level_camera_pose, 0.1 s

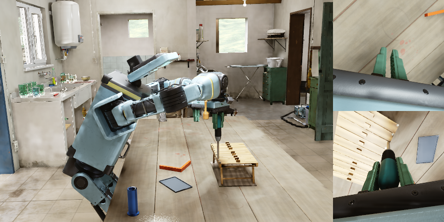R 233 377 1460, 0 100 -1, -76 -1 -65, 31. L 174 457 1933, 0 94 -34, -77 -22 -59, 10. Base. Camera 1416, -1 20 98, 100 3 0
R558594615500600499424499435031 L543614733500594466423478441010 B500500500

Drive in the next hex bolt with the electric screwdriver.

R558595615499600499424499435000 L544614733500594466423478440010
